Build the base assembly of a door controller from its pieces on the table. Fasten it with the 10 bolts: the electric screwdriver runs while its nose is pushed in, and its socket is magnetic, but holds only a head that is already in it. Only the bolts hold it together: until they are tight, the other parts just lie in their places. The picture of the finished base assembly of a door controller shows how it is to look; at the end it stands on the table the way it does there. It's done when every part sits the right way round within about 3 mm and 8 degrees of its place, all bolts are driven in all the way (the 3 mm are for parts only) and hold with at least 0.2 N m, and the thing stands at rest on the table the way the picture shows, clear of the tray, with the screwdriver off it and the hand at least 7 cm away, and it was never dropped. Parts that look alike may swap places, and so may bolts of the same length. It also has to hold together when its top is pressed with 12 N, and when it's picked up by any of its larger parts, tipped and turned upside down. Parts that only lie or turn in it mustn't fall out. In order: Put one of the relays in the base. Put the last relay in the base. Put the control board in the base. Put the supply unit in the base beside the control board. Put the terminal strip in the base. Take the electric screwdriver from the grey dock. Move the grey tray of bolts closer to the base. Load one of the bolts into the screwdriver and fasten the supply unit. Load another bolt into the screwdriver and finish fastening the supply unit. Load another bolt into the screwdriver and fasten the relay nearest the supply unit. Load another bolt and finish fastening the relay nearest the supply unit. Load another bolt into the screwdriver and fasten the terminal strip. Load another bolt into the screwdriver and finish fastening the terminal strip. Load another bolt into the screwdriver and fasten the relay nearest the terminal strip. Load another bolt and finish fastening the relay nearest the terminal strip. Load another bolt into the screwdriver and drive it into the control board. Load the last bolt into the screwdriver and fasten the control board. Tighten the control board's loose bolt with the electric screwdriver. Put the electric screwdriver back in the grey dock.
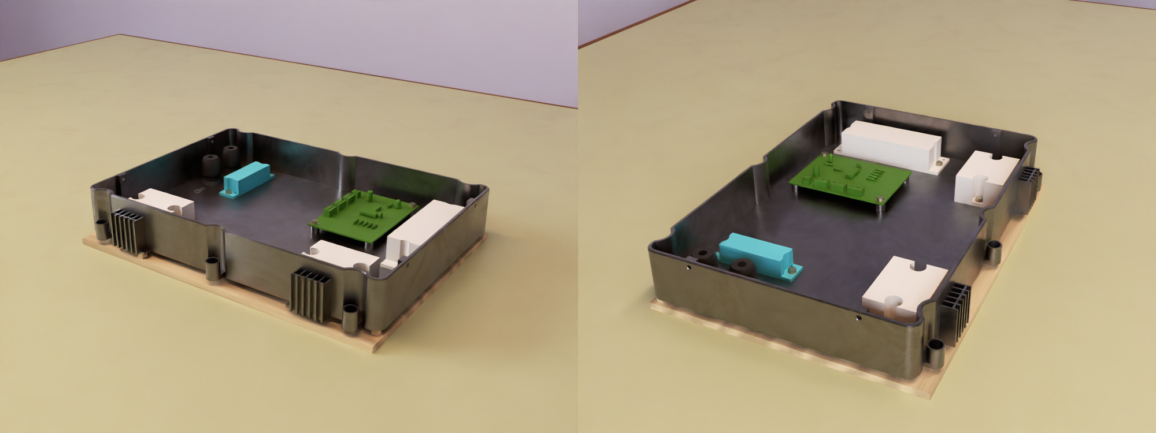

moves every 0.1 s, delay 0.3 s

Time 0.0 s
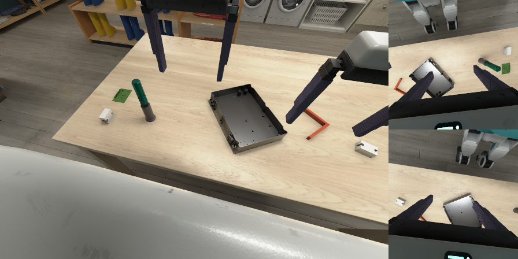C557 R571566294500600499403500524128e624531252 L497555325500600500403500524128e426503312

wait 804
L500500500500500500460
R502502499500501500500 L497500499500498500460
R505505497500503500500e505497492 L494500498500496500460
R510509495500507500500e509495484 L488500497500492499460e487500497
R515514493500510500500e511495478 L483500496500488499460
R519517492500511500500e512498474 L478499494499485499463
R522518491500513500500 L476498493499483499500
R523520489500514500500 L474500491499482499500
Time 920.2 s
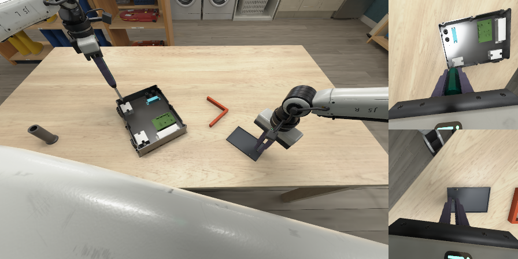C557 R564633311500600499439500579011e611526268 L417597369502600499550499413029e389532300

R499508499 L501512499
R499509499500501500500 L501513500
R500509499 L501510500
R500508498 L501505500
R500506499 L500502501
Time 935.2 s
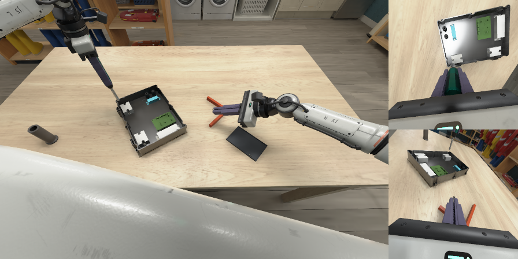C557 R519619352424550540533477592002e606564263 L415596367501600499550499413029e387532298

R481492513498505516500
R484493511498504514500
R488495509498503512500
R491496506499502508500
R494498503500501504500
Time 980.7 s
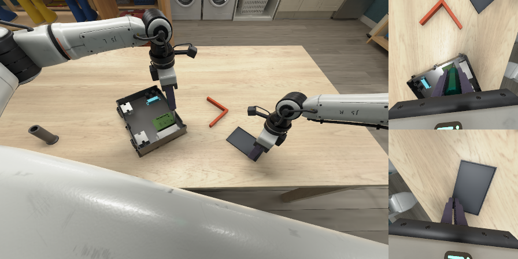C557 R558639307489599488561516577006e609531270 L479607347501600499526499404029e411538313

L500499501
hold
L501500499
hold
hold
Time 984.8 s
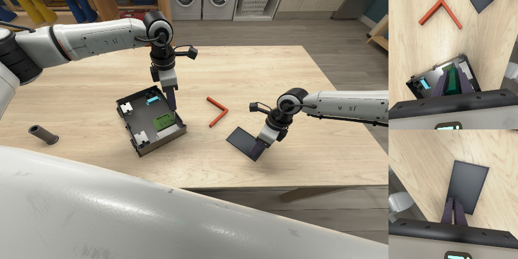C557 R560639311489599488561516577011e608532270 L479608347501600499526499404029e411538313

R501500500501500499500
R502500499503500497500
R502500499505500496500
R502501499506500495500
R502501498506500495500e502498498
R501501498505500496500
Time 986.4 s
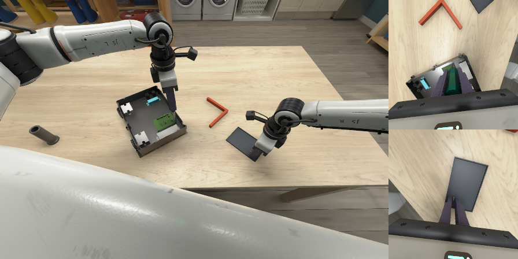C557 R561641310499600500562500578004e610531269 L479609347501600499526499404029e411538313

hold
hold
hold
hold
hold
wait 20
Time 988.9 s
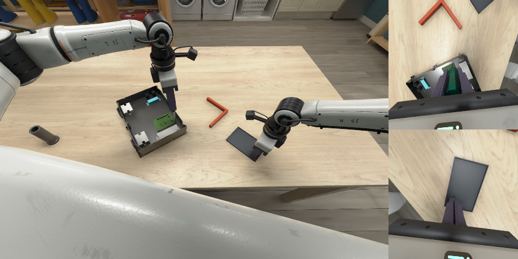C557 R561640310499600500562501578002e609532269 L479609347501600499526499404029e411538313

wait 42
R500497501 L500502500
R499493501501500500500 L500503500
R496489503502500501500 L501505500
R492487507503500503500 L500506500
R486487512506501507500 L500505500
R480489517508501510500 L500505500
R477492522510501511500
R476494524512501512500
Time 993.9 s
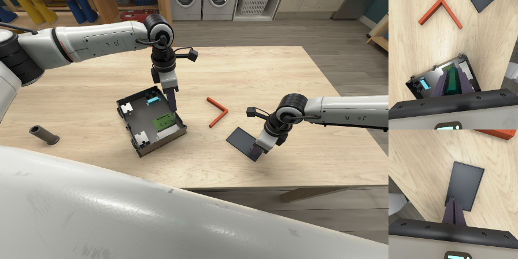C557 R559635313496600504562500578002e611529268 L479610347501600499526499404029e412539314

R475494525513501513500
R475493525512501514500
R475493525512501514500
R475492525512501513500
R474491524512501513500e500513499
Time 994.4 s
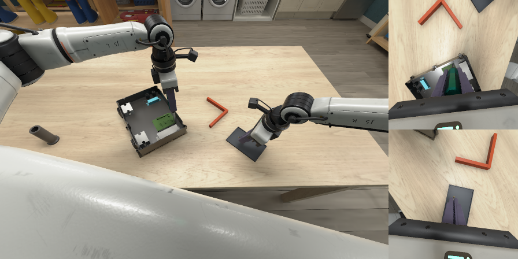C557 R546631325474594524564498577002e614534265 L479610347501600499526499404029e412539314

R474491525512501514500
R474491525512501514500 L500504500
R474491524512501514500
R475490524512502514500
R475490523513502514500
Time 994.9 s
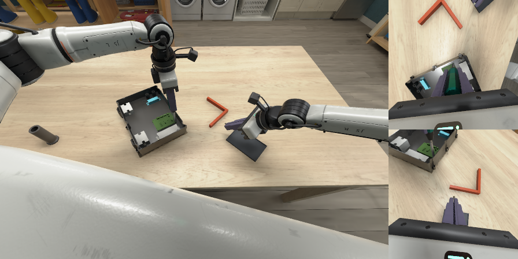C557 R532625338453577544566497575002e614542264 L479610347501600499526499404029e412539314

R476491523513501513500 L500500500
R476491523512501513500 L500495500
R476490523512501514500 L499485500
R477490522512501514500 L499474500
R479490519511501512500 L498470499
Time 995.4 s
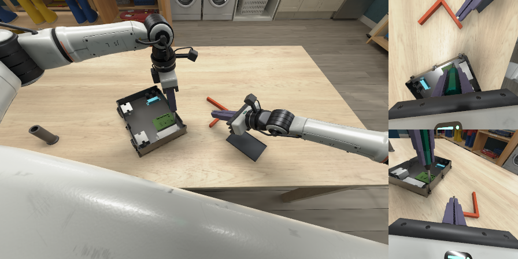C557 R518620351438550560568498573002e609560262 L479609347501600499526499404029e411538314

R481492517509501511500 L497477499
R486495513507501508500 L498487500
R492497508504501505500 L499495500
R497499503 L500498500
hold
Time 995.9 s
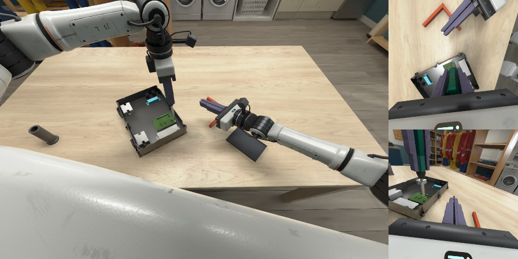C557 R507615361430522568569500572002e599574262 L478598346501600499526499404029e410534313

R500500500
hold
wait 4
R500500500501500500500
hold
hold
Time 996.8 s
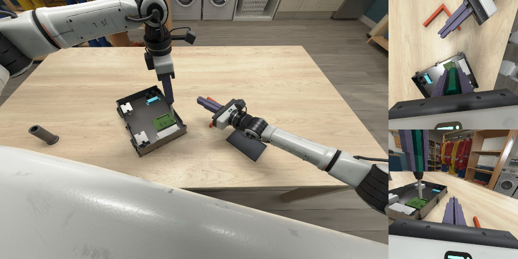C557 R505614362430519569570500572002e597575262 L478597346501600499526499404029e410534313

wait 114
L502497501
L506495503
L512490507
L520484511
L526479514
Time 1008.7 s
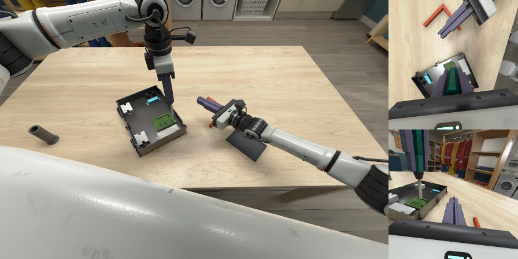C557 R505614362430518569570499572002e597576262 L479597347501600499526499404029e412533314

L531476516
L533476517
L533476518
L528480516
L523486514
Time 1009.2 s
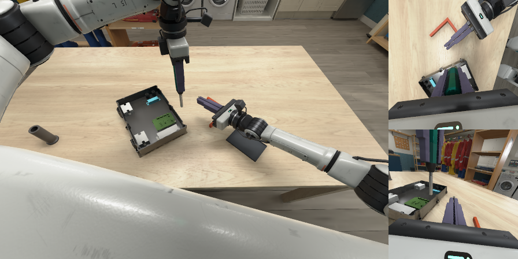C557 R505614362430518569570500571002e597576262 L492587354501600498526498404029e429528318

L516493510
L508498505
L503500502
hold
hold
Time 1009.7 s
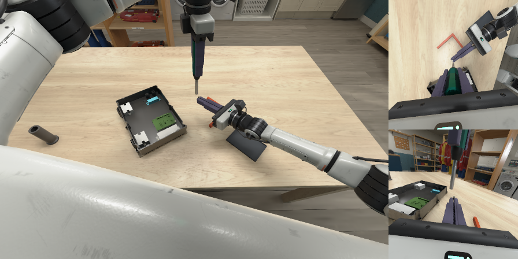C557 R505615362430518569570500571002e597576262 L504580361501600499526499403029e443524319

hold
hold
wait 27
L500500500500502500500
L501502501500505500500
L501505501500509500500
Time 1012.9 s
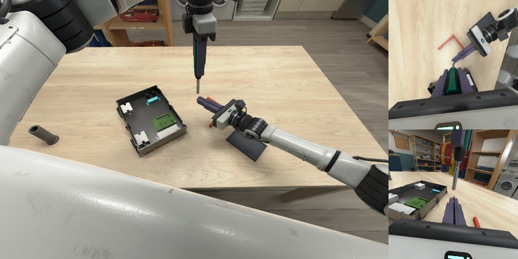C557 R505614362430518569570500572002e597576262 L505580361501600499526499404029e444524319

L502508500500512500500
L502508500500512500500
L502507500500510500500
R500499500 L501505500500507500500
L500503500500504500500
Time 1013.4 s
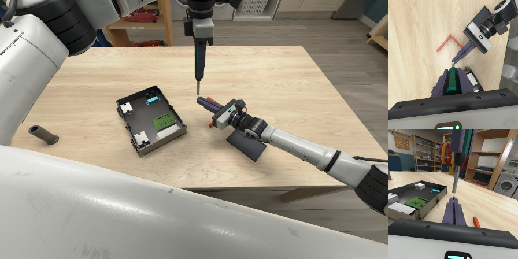C557 R505614362430518569570500572002e597576262 L505584362501600499510499400029e444526319

L500501500500504500500
L500501499500505500500
L501501499500506500500
L500501499500506500500
L500500500500506500500
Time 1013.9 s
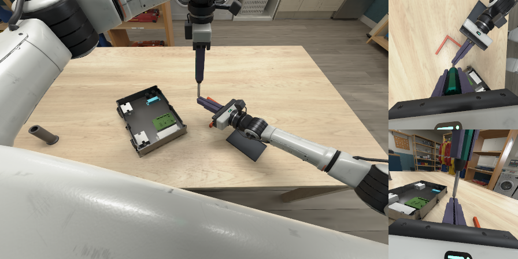C557 R505615362430519569570500571002e597576262 L505586362501600499499499400029e445527319

L500500500500507500500
L500500500500507500500
L500499500500506500500
L500499500500506500500
L500499500500506500500
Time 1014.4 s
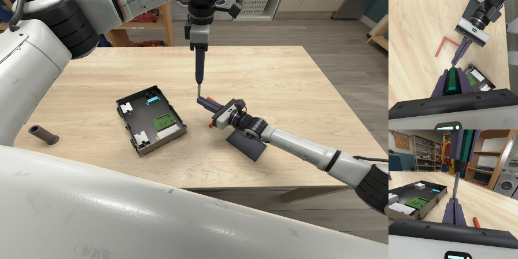C557 R505614363430519569570500571002e597576262 L505586362501600499486499401029e444527319

L500499500500506500500
L500499500500506500500
hold
L500500500501498500500
hold
